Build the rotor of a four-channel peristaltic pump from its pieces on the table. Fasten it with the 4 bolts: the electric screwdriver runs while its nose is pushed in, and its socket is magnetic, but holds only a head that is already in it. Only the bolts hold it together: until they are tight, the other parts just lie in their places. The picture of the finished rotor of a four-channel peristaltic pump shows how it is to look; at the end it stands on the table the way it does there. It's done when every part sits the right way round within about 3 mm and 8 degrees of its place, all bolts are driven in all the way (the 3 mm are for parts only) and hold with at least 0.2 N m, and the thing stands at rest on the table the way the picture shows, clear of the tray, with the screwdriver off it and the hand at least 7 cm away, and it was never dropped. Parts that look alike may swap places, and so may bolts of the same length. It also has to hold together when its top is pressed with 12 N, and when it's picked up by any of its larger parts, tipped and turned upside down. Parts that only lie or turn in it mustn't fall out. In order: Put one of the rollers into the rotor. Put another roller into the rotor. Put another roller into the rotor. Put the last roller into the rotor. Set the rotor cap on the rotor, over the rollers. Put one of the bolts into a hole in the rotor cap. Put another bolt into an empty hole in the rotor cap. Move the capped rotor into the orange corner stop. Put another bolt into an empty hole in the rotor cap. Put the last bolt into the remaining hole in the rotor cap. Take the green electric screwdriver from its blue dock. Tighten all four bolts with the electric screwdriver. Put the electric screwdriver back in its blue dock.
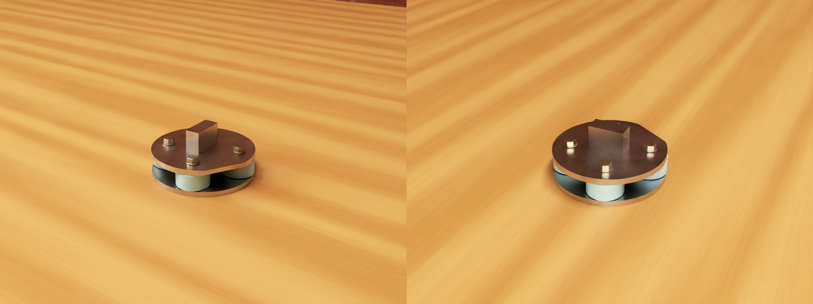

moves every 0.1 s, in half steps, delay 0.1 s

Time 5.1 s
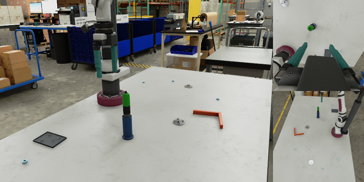C520 R470556445498600501450500413080

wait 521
R491506495500502500460
R476518487500506500460
R456534479498510501460
R438548474497516499460
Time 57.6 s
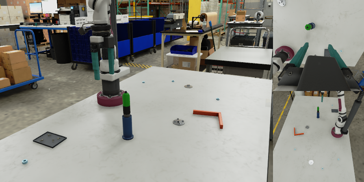C520 R466559443499600501448500415064

R430556470497520499473
R428558466496522500500
R427558465496524500500
R427558465496528500500
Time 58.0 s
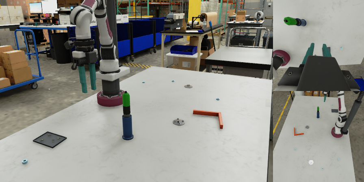C520 R451571437500600499436499424030

R425556465496528500500
R424556464494528501500
R424558464494530501500
R424558464495530498500
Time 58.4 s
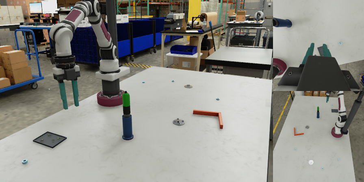C520 R435584429500600497421498439030

R422558463495530498500
R420558464496528500500
R422558465494528501500
R425560465493528499500
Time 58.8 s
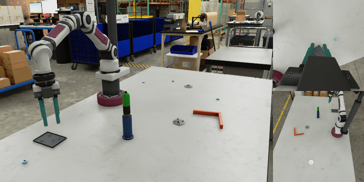C520 R418596422501600495410499457030

R424562464495526498500
R425562461495524498500
R431562465496520500500
R440560469496516500500
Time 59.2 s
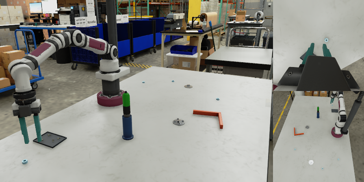C520 R402609415502600492403500475030

R458552478496512500500
R477544489496508502500
R490530494498504501500
R496514495
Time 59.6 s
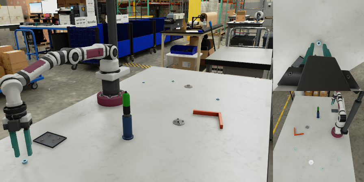C520 R395620412502600490402500482030

hold
hold
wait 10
R500502500
R502510499
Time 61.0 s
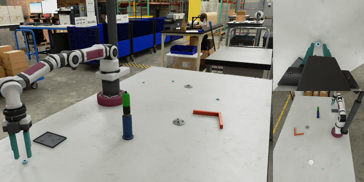C520 R394621411502599490402500482030

R503518496
R503520496
R501518497
R499510498
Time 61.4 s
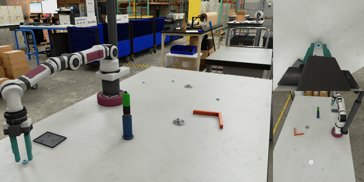C520 R395624411502599490402500482030

hold
hold
R500500500500500500470
hold
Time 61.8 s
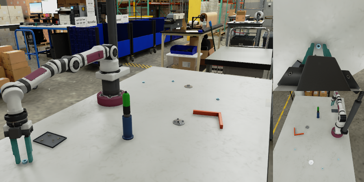C520 R395626411502599490402500482030

hold
hold
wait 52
R502486499
R509464500
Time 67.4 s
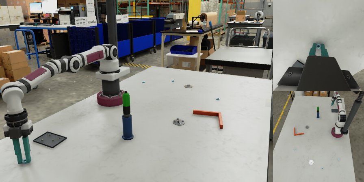C520 R395626411502599490402500482016

R533452504501494502500
R564446513502488504500
R586452520502484504500
R596460522502482504500
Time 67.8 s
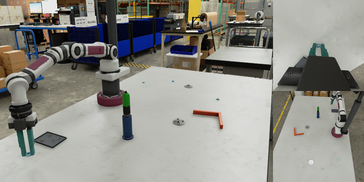C520 R402616411500599490402498478016

R599468520504480503500
R598472519504478503500
R597474517504478505500
R598472519504476505500
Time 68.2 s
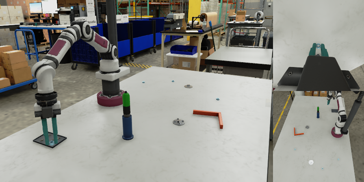C520 R423609415498599490407495464016

R600472518504476505500
R600474518504474505500
R601476520504474505500
R600476522504474505500
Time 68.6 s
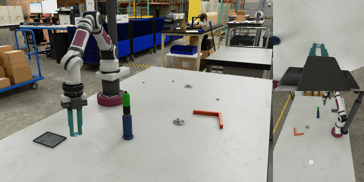C520 R444603419495600492415491448016

R600480527506472504500
R602484530506472504500
R603490532504472505500
R602496535504472505500
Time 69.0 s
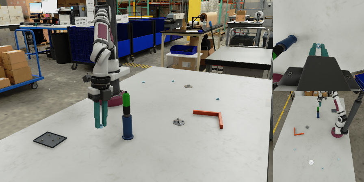C520 R466598424492599493428490431016

R600500540506472504500
R595504545506472504500
R591510549507470505500
R590512552507470505500
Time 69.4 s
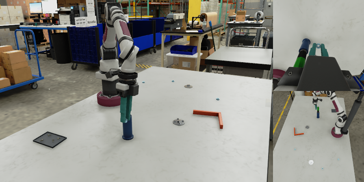C520 R487598433489599494444489418016

R586516553506472504500
R584522557508474503500
R585526559508474503500
R586528558506474504500
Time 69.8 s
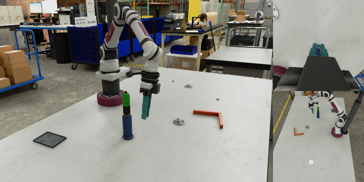C520 R506601444486599496463491407016

R586526558505474502500
R589526559507474501500
R589524559507476501500
R587524560506478504500
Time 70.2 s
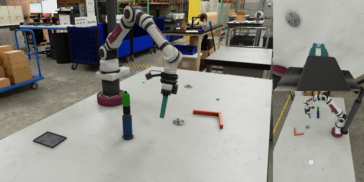C520 R525607457483599497482494402016

R585524561505480502500
R585526561507480501500
R579528557506482499500
R567532550504486500500
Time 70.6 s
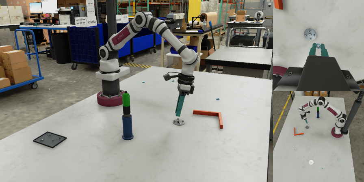C520 R543612470481598498498498400016

R544536534502490499500
R518538518502494499500
R504528507
hold
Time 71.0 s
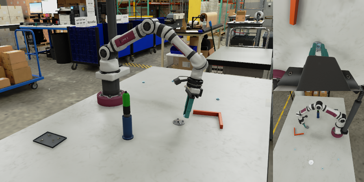C520 R553619477480598499506500400016

hold
R499500498
hold
hold
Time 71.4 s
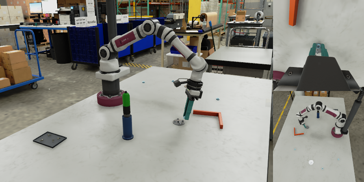C520 R553621478480598499506500400016

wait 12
R498502501
R491508500
R485512501501498497500
R487510500
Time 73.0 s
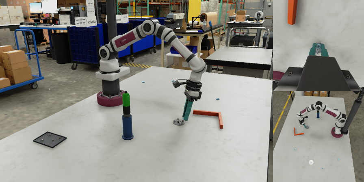C520 R551622478481598499506500400016

hold
R498502501
hold
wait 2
R497500499502500495500
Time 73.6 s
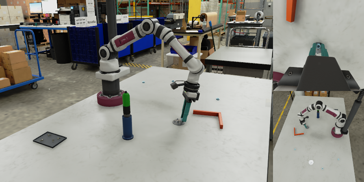C520 R550623478482598499507501400016

R497500499500500487500
R498500501501500479500
R498502501503500474500
R500500500503500470500
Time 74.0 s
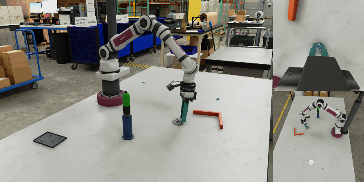C520 R550623478493600500507501400016

R500500500502502472500
R499502498500500482500
R499504498500500491500
R501506502
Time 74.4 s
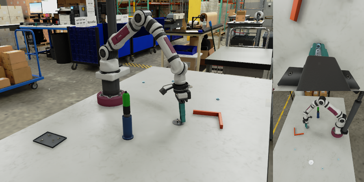C520 R550624478510599501507500400016

R501506502
hold
hold
R500500500
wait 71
R500500500500500500515
R500500500500500500505
